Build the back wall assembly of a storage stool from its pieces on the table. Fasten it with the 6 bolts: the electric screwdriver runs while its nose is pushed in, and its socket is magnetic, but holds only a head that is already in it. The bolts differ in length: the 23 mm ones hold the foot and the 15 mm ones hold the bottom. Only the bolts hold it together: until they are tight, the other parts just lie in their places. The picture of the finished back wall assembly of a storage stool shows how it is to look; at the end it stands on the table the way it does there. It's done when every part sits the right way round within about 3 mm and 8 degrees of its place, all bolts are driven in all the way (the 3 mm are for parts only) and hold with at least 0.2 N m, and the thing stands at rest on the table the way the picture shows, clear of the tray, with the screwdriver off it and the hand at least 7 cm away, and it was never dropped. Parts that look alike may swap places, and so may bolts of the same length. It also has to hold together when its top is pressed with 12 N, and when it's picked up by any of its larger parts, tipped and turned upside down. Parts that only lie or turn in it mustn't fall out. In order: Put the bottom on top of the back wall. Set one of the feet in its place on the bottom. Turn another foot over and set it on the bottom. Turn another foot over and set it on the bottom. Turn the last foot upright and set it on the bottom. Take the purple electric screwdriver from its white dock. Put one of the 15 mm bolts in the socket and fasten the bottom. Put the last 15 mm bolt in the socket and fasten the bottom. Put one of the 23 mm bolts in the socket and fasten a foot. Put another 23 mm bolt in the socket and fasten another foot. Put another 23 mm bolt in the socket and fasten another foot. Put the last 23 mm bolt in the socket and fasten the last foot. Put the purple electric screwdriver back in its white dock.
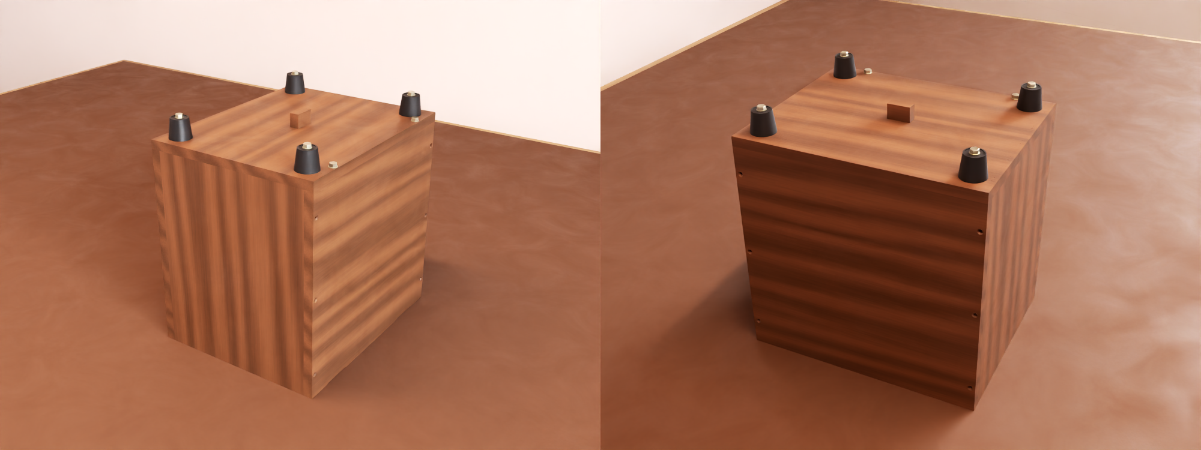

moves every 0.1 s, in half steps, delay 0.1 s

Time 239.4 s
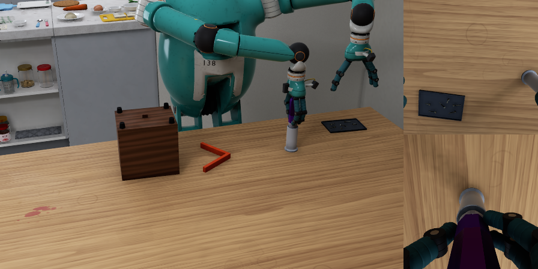C527 R577688662500600500532500405026t500479646i512520647m488523647e504618669 L625655658501600500404501474126t500575645i512426647m488426647e638591731

Rt500527487i500480491m500477491
Rt500528486i500479491m500477491
Ri500479491m500476491
Rm500477491
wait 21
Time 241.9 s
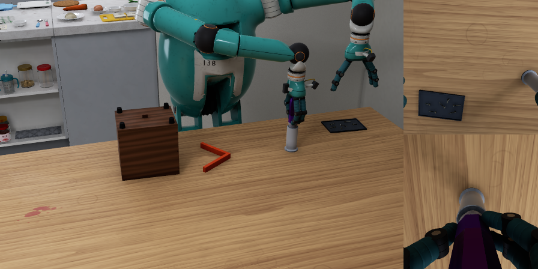C527 R577688662500600500532500405021t500481645i512519646m488521646e504618669 L625655658501600500404501474126t500575645i512426647m488426647e638591731

hold
Ri500479491
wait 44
R500496500 L501504506
R500492500 L504510513
R500480500 L509520525
R500466500 L513532538
R498448500 L519548555
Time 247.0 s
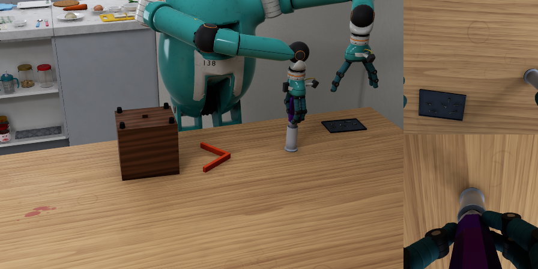C527 R577685662500600500532500405021t500481645i512519646m488521646e503616668 L627659662501600500404501474126t500575645i512426647m488426647e640592736

R498434502 L521558569
R500424502 L522564578500500502500
R498420500 L521568580
R494424499502504498500 L519568579
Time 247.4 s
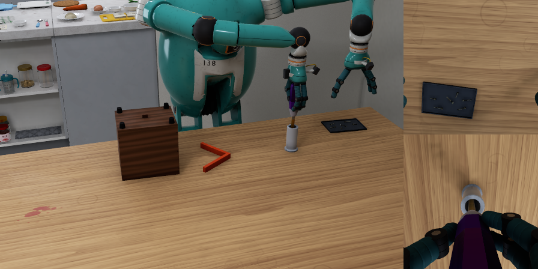C527 R577673662500600500532500405021t500481645i512519646m488521646e502610667 L631670674500600500404500474126t500575645i512426647m488426647e643593746

R486430496503510494500 L518566577
R467440491503518492500 L518562573
R447450487503524490500 L517556567
R428458482506528487500 L513544552
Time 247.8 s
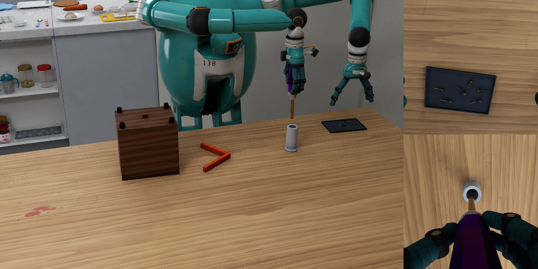C527 R573658661504600501525500403021t500481645i512519646m488521646e496602663 L635684691500600500403500474126t500575645i512426647m488426647e644595759

R411464475508534485500 L509532536
R401468472510536485500 L505518519
R397472472512536486500
R397472472512534486500 L500500502
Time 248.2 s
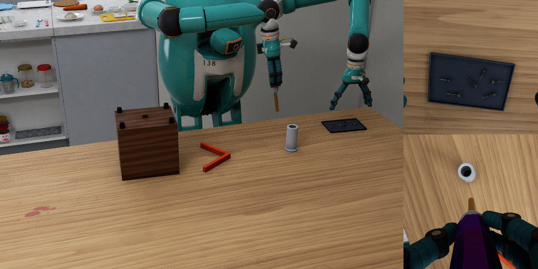C527 R555650656515599503501503400021t500481645i512519646m488521646e472600652 L637692700500600500403500474126t500575645i512426647m488426647e644595764

R399472472514534486500
R397472472516534486500 L500500500
R397474472516534486500
R397476472516534488500t500526487
